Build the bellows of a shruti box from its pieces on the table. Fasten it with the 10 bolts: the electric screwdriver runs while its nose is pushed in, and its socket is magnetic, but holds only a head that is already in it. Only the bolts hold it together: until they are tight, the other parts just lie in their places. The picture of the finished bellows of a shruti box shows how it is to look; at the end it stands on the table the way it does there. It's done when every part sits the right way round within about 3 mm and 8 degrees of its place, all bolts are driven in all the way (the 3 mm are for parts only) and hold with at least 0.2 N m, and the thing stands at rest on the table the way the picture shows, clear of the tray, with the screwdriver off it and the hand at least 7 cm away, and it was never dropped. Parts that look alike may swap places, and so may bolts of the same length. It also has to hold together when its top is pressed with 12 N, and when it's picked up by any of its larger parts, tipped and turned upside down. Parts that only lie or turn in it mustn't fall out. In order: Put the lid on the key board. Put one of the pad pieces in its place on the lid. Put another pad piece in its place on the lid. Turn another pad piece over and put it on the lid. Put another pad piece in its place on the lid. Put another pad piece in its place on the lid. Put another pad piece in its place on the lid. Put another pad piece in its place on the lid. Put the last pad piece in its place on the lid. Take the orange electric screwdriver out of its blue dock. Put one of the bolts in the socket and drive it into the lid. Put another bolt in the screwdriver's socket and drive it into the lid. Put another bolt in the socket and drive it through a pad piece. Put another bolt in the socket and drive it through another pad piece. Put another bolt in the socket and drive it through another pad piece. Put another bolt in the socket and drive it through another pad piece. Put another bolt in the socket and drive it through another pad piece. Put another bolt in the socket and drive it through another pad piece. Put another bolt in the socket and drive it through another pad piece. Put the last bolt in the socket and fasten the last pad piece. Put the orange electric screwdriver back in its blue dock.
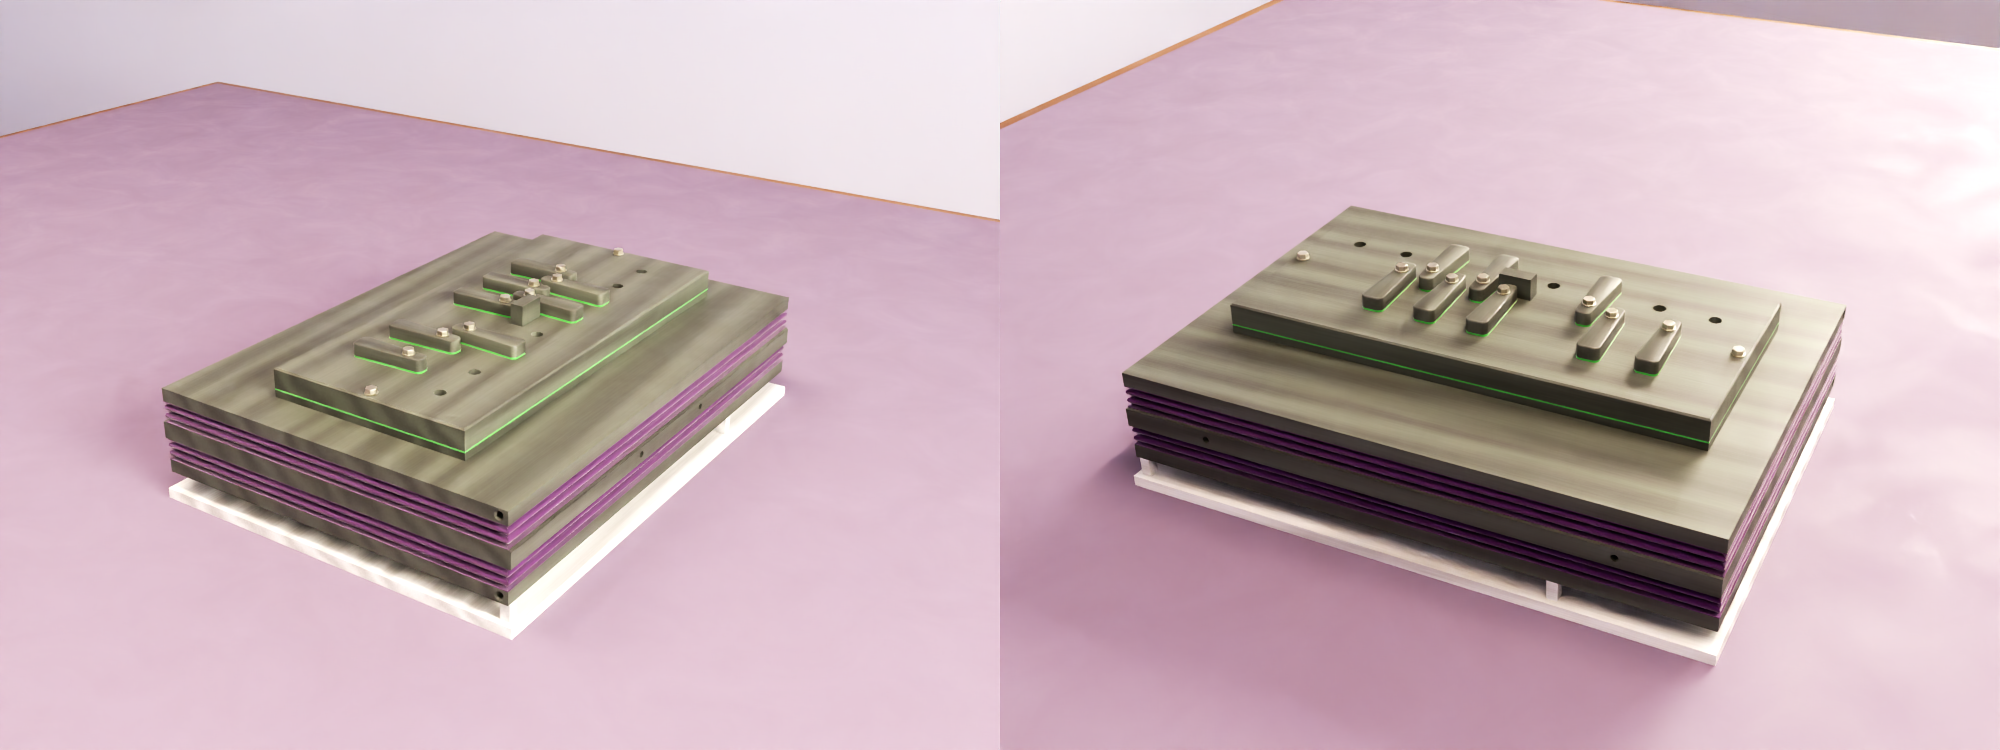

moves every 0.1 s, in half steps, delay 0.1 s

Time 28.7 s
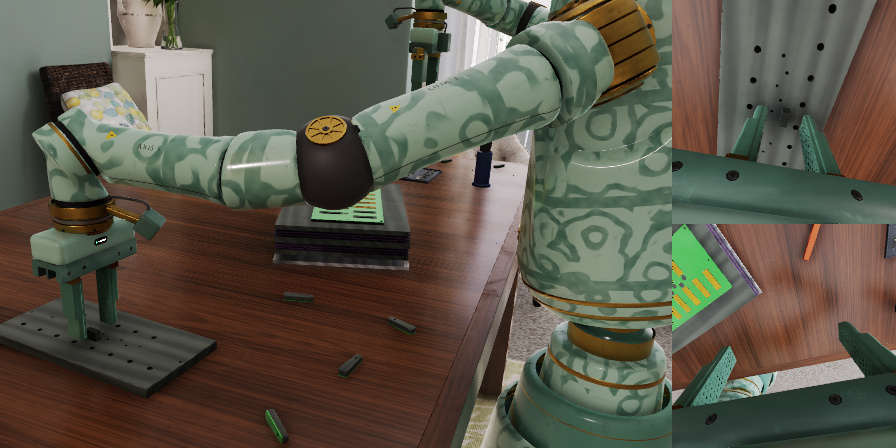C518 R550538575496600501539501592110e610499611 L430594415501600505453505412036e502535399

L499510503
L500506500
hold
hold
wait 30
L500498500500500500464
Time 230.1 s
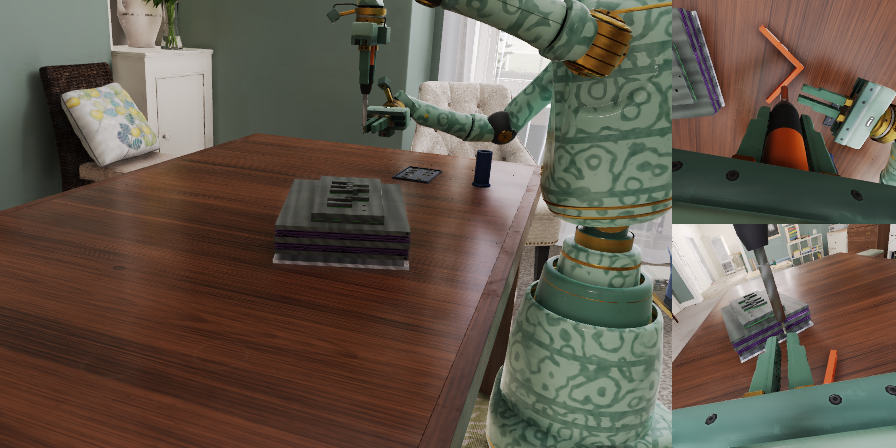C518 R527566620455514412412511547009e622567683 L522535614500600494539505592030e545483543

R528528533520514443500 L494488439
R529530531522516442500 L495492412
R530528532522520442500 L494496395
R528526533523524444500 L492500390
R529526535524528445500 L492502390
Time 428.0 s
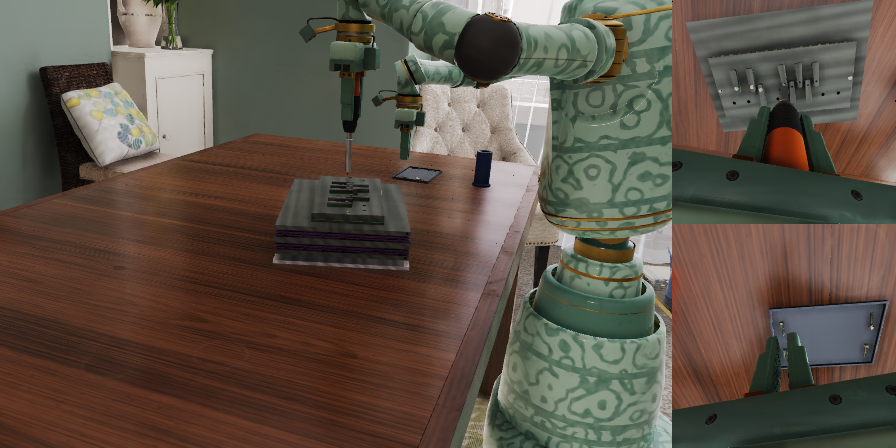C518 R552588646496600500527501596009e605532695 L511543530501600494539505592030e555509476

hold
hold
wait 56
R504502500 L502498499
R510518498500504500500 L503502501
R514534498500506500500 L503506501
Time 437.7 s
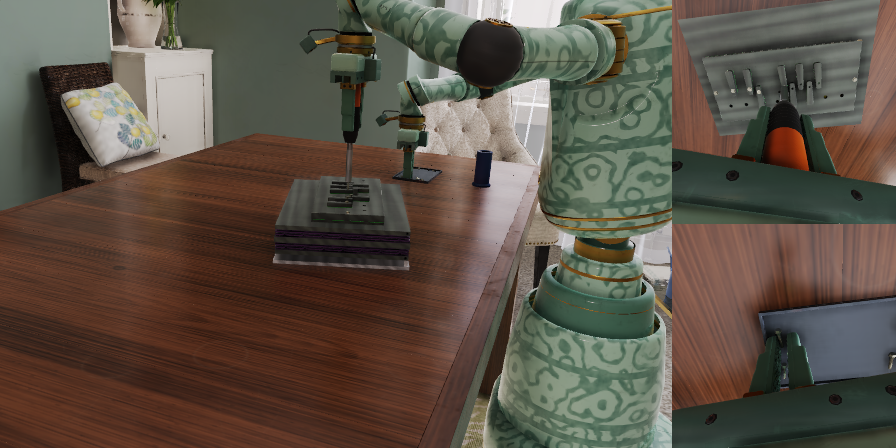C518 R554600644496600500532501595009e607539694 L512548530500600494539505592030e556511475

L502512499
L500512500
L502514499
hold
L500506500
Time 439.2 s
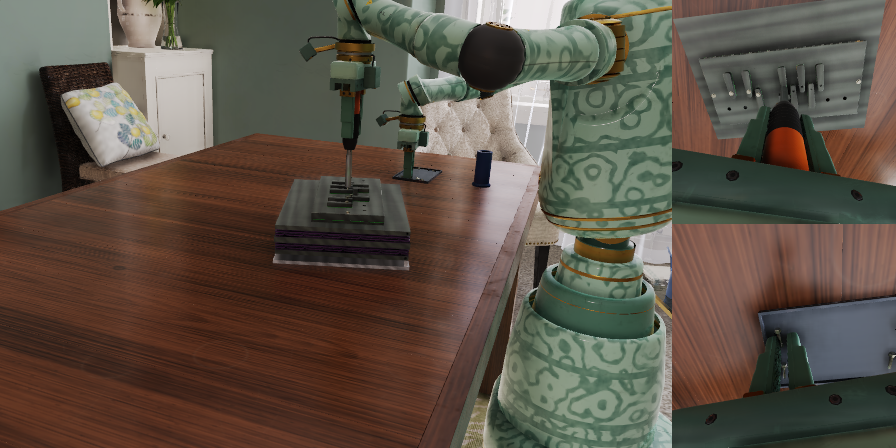C518 R555600644496600500532501595009e607539694 L512551530500600494539505592030e557512475

L500508500
hold
hold
hold
hold
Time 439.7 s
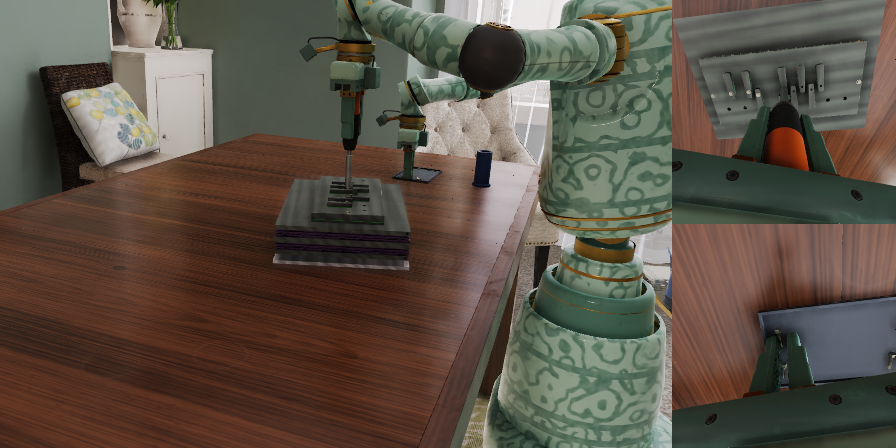C518 R555600644496600500532501595009e607539694 L511551530500600494539505592030e556512475

hold
L502508499
hold
hold
L500508500
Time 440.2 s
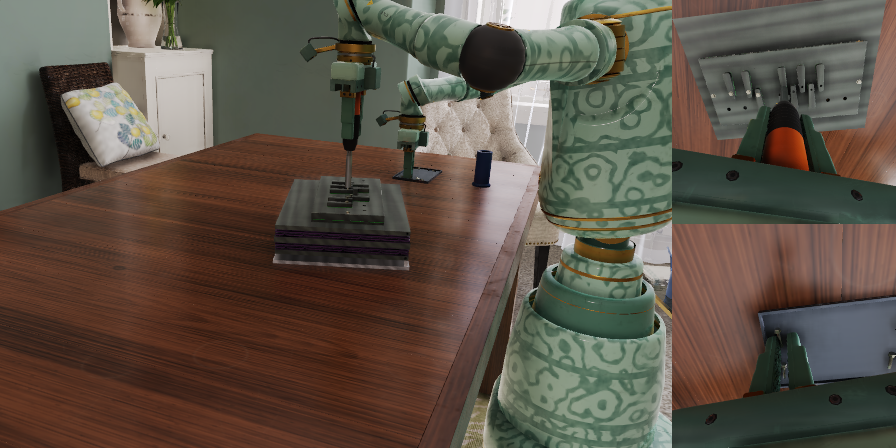C518 R555600644496600500532501595009e607539694 L512551530500600494539505592030e557512475

hold
hold
hold
L500508500
hold
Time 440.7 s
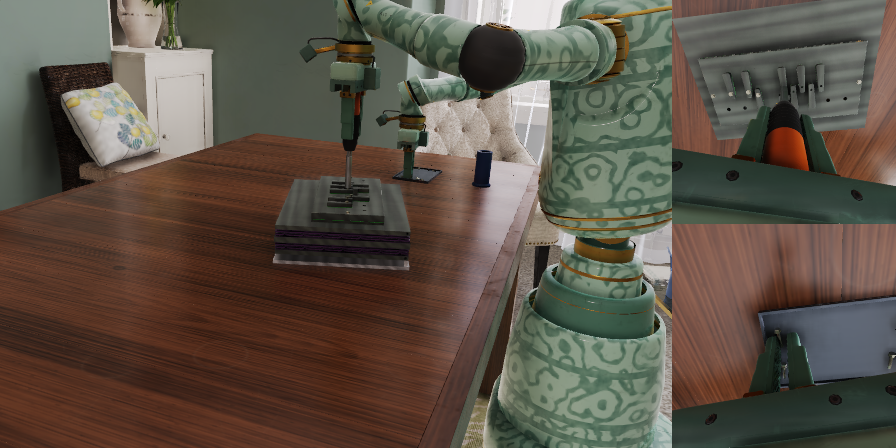C518 R555600644496600500532501595009e607539694 L511551530500600494539505592030e557512475

hold
L502508499
hold
R500500500500500500491
L500508500
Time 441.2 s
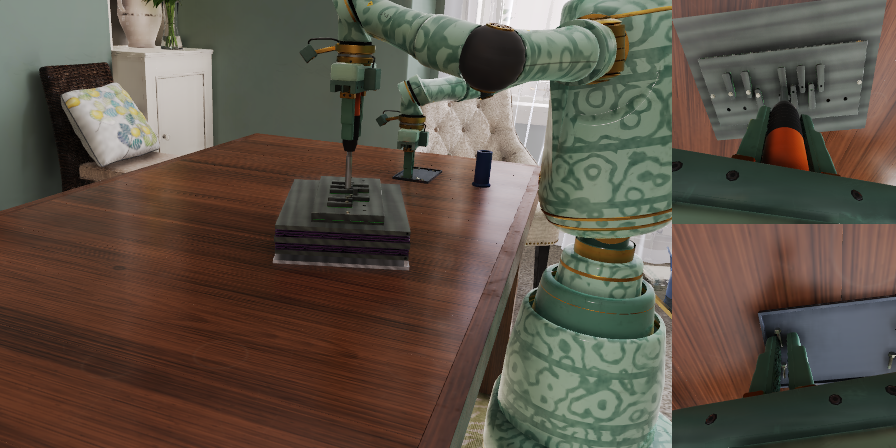C518 R555600644496600500532501595008e607539694 L512552530500600494539505592030e557512475

hold
hold
R500492500 L500508500
R498474501498500501500e500494504
R494458496495494502500
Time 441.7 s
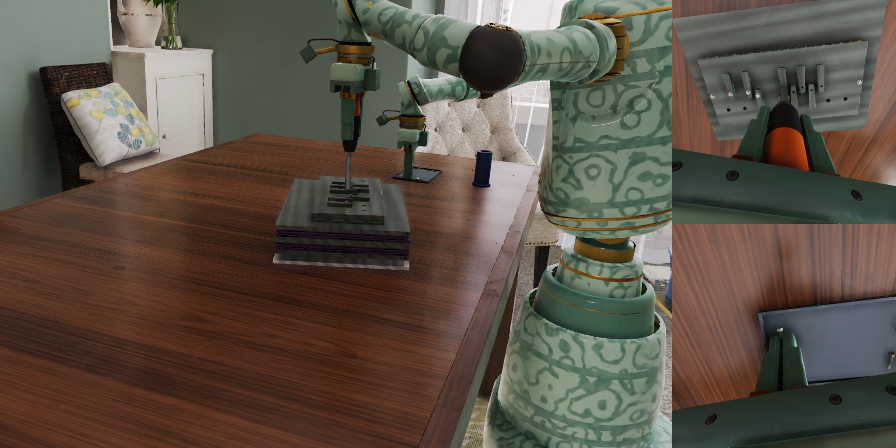C518 R555599644496600500532501595002e607539694 L511552530500600494539505592030e556512475

R483454481483480510500 L502508499
R472458467472466519500
R467470462463460525500
R465478461461456531500 L500508500
R464482459464456536500
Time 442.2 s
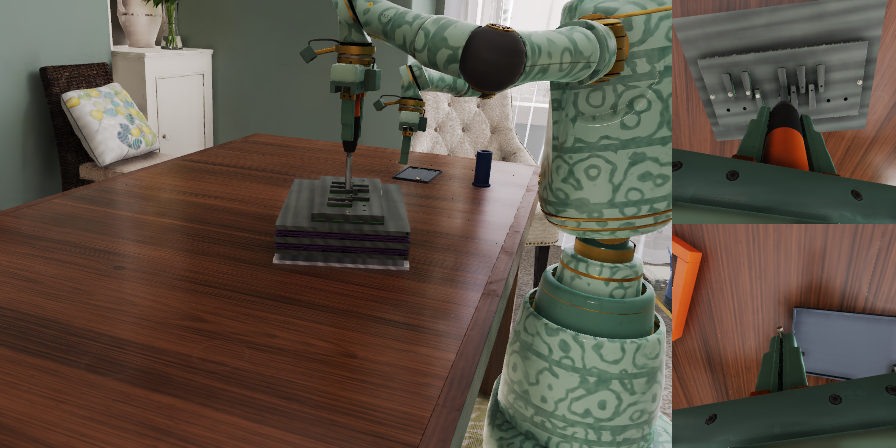C518 R549589638485596476506525597002e612542696 L512552530500600494539505592030e557513475

R463480457465458540500
R461478458465460544500
R459476459466460546500 L500508500
R462476460468462550500
R463478462471466553500
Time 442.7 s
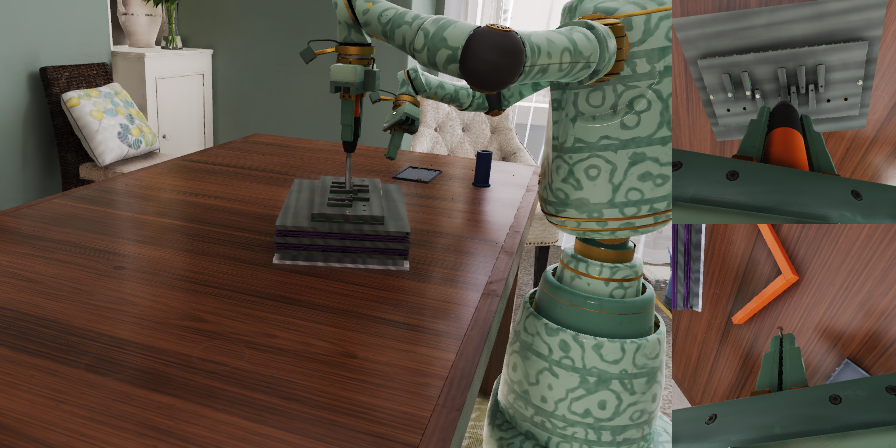C518 R540584629469576443462545581002e616552693 L511552530500600494539505592030e557513475

R463478462472472554500 L502508499
R463476462471474557500
R465476461472478559500
R467476462474482560500 L500508500
R472476467479486556500
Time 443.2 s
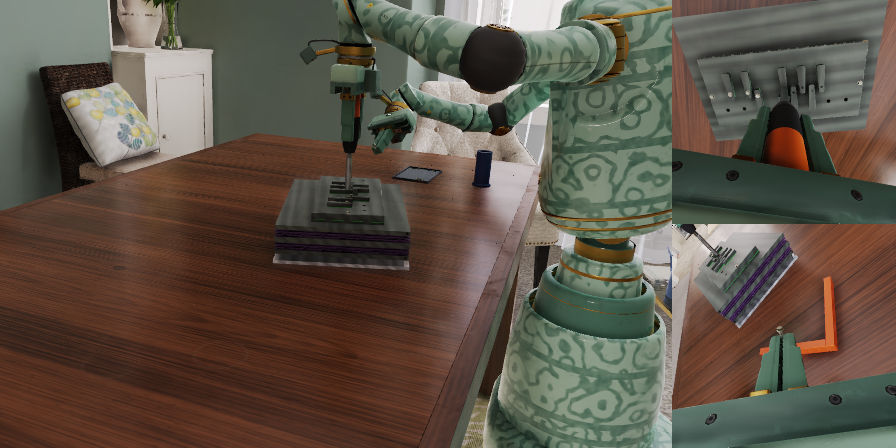C518 R529577618458536417420529553002e620567680 L512552530500600494539505592030e557513475

R475478474482490548500
R480484480488494536500
R487490486492498526500
R491494491494498516500 L500508500
R495496494494498511500
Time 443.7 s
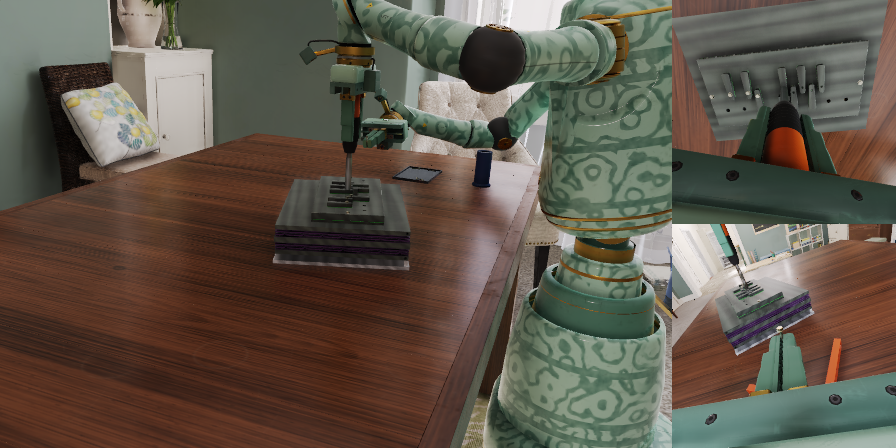C518 R523573613456510411411505545002e618572670 L512552530500600494539505592030e557513475

R496496495497500508500
R497498497
hold
hold
hold
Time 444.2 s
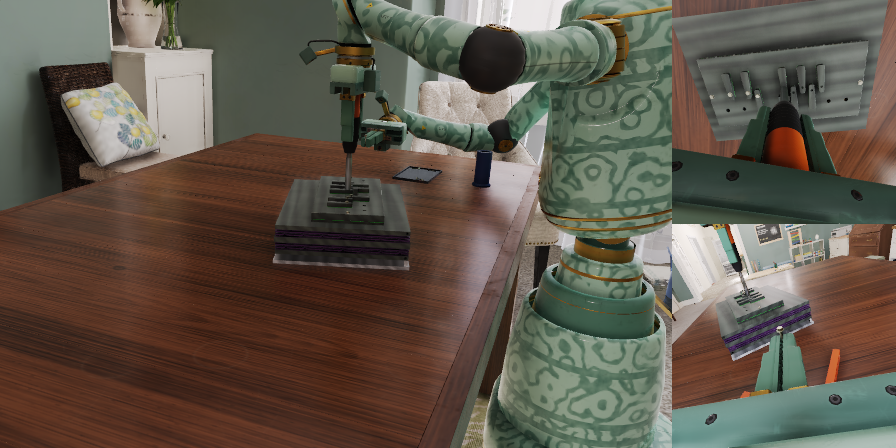C518 R522572612456506411411502545002e618572668 L512552530500600494539505592030e557513475

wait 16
L500506500
L501494502
L501480502
L501464502
L502448510
L506454541
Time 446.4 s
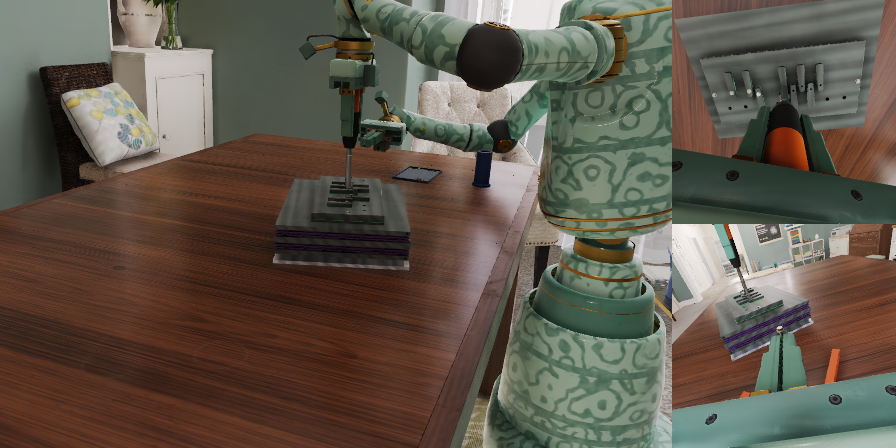C518 R522572612456506411411502545002e618572668 L511549530501600494539505592030e556511475

L508466575
L514476599
L518480608
L519484610
L518486608
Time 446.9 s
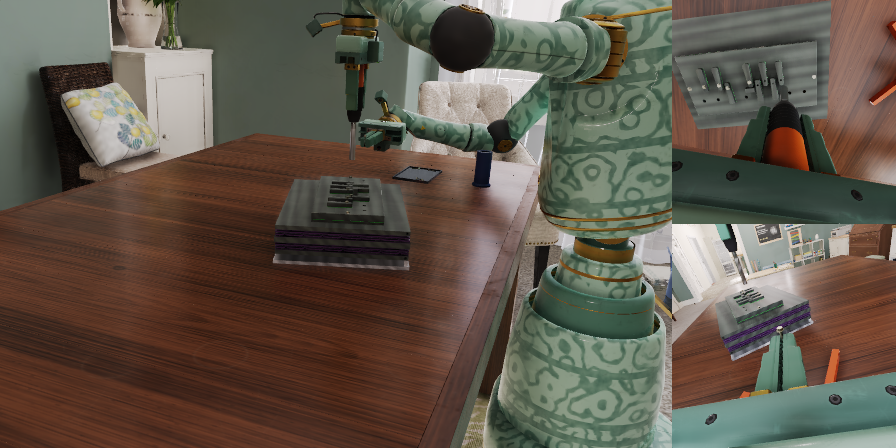C518 R522572612456506411411502545002e618572668 L514540552501600494539506592030e545505491

L515488610
L514486612
L516484613
L518484613e478486598
L518484608
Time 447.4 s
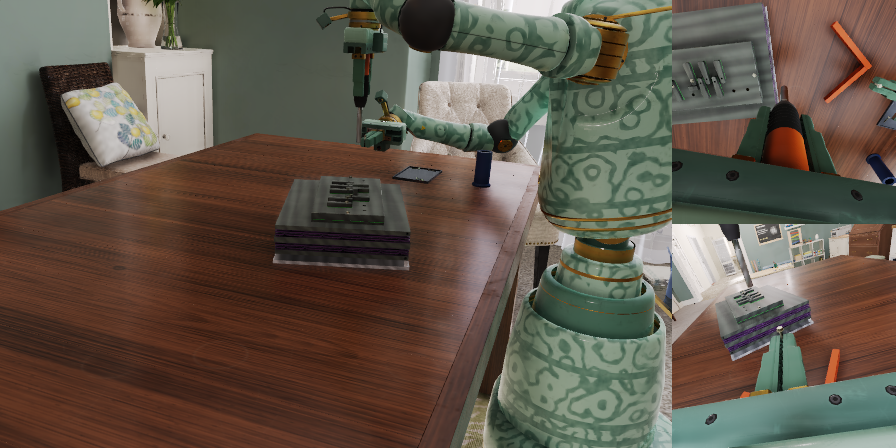C518 R522572612456506411411502545002e618572668 L518537579501600493539506592030e538500510

L518486604
L519490599
L517496591
L513502573e505506568
L511502552
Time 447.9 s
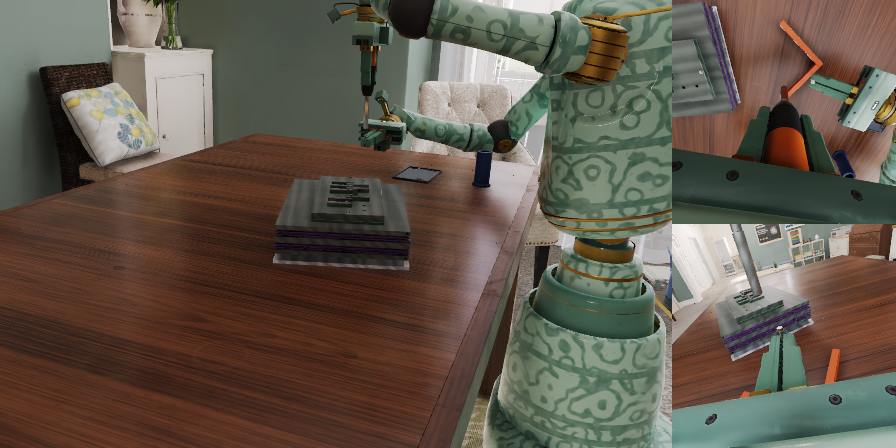C518 R522572612456506411411502545002e618572668 L523535605501600493539506592030e536496535

L506500532
L503498521
L502498514
L502498510
hold
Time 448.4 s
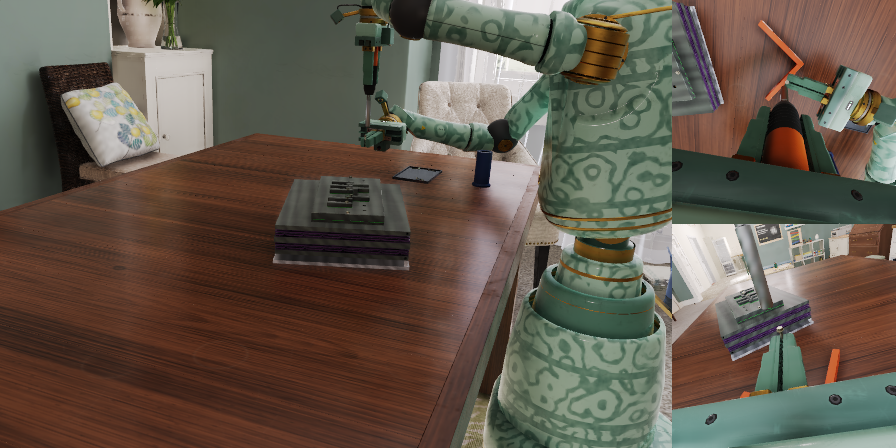C518 R522572612456506411411502545002e618572668 L524535615500600494539505592030e538497544

hold
hold
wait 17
R502494499
R504488498
R506482499
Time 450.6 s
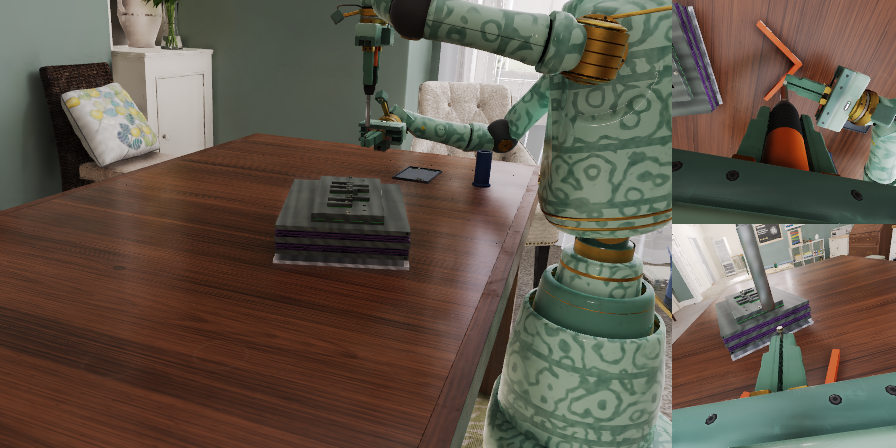C518 R522572612456506411411502545002e618572669 L524535615500600494539505592030e538497544

R506478499
R506478499
R504480498
R502486499
R502488499
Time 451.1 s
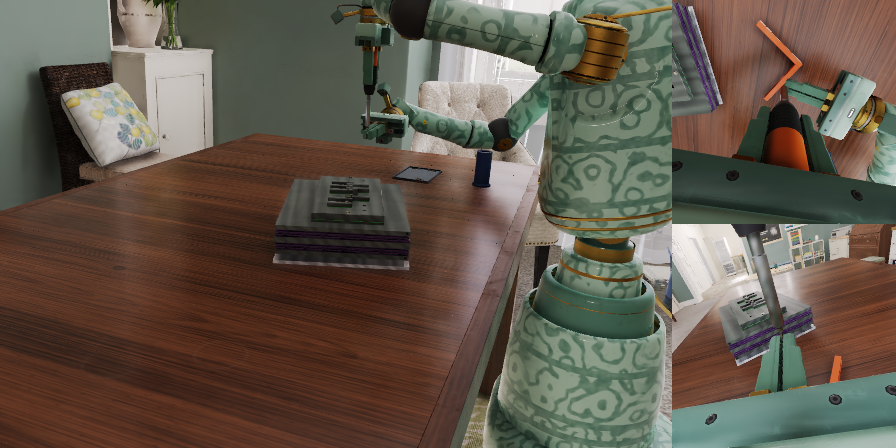C518 R523567612456507411411502545002e618571670 L524535615500600494539505592030e538497544

R503486501499498503500
R500482500
R500480500
R500480500
R500480500
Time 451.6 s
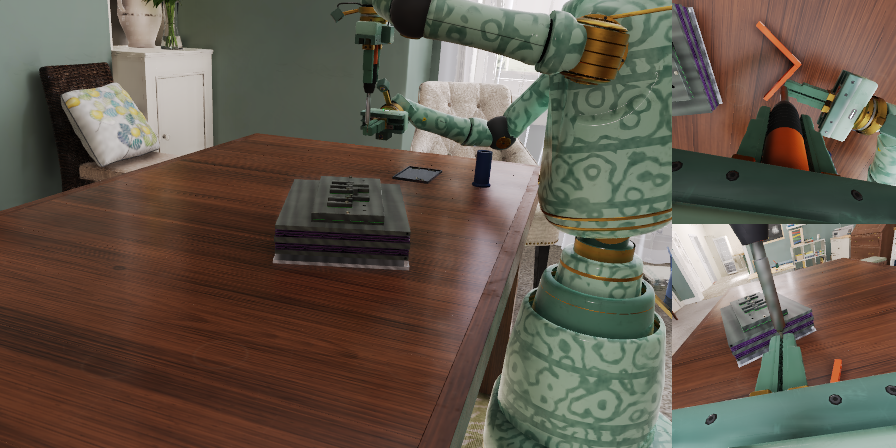C518 R523565612456507410410502544001e617570671 L524534615500600495539505592030e538496544

hold
hold
R502498499
R502502499
R502506499
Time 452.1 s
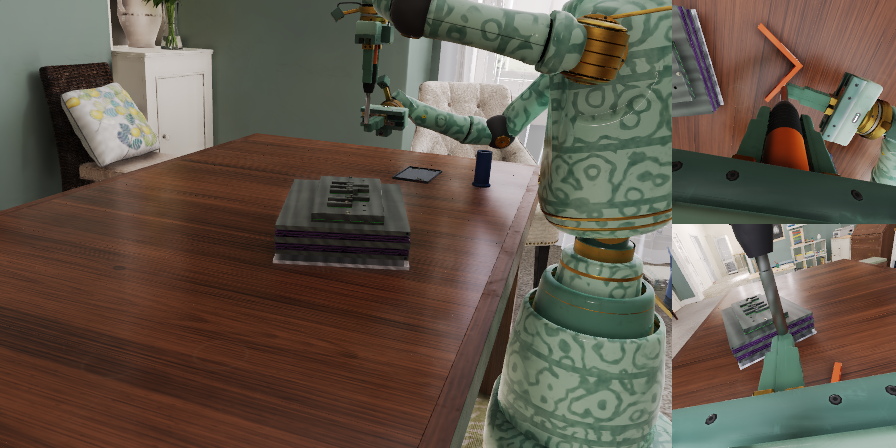C518 R523564612456507410410502544000e617570671 L524534615499600494539506592030e538496544

R502498499500500500500 L502498499500500500500
hold
hold
hold
hold
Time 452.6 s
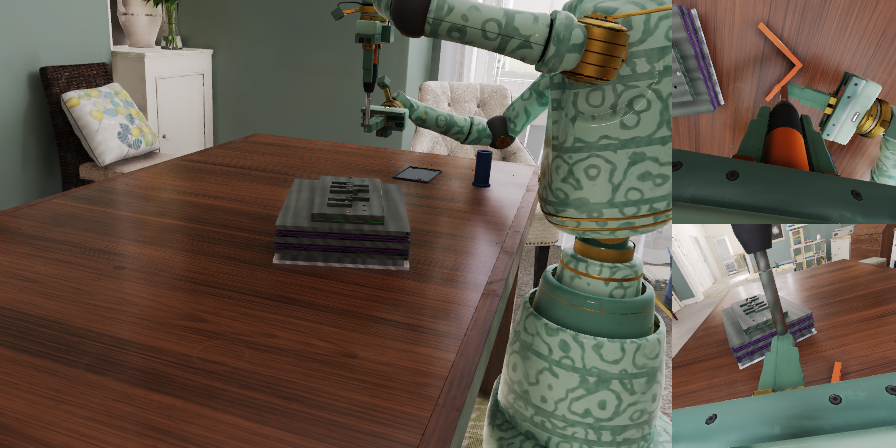C518 R523564612456507410410502544000e617570671 L524534615500600494539506592030e538496544

hold
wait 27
R502498499500500500514
hold
hold
hold
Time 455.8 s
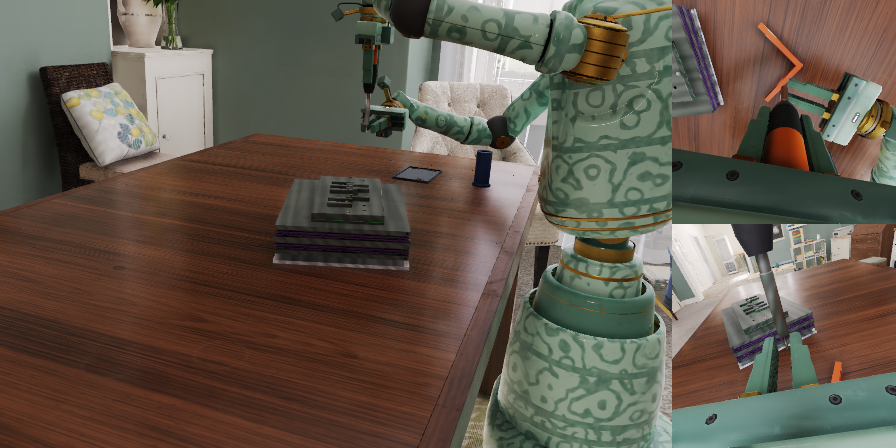C518 R523564612456507410410502544014e617570671 L524535615499600494539506592030e538496544

R502498504
R511496519
R522496538501500497496
R535502559504502485500
R544510568508504470500 L500496496
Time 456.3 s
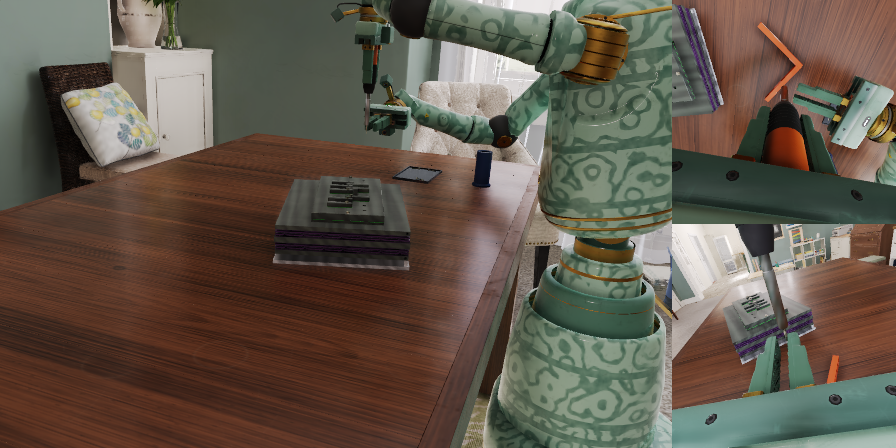C518 R527564619456510411411505545010e621569677 L524535615500600494539506592030e538496544

R548520562515508456500 L499492478
R546528549519512445500 L496490453
R547528545521516440500 L492490425
R547528545521520440500 L488492405
R547528547523522444500 L487494394
